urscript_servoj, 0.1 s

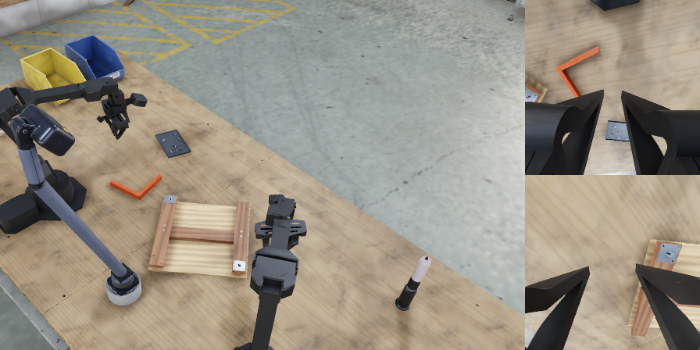R joints 32 4 104 0 70 -17, 374 -273 127, 3 2 -100, -76 65 -1, 54. L joints 12 -20 117 0 82 -3, 308 419 187, 0 1 -100, 25 97 1, 21. Camera -453 -778 1339, 59 43 -69, 66 -74 10
servoj([0.5626, 0.0629, 1.8225, -0.0036, 1.2196, -0.3040]) # right
rq_move(47) # right
servoj([0.2085, -0.3418, 2.0465, -0.0055, 1.4369, -0.0462]) # left
rq_move(176) # left

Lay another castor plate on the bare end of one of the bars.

servoj([0.4362, 0.0593, 1.8071, -0.0034, 1.2250, -0.2823]) # right
rq_move(177) # left
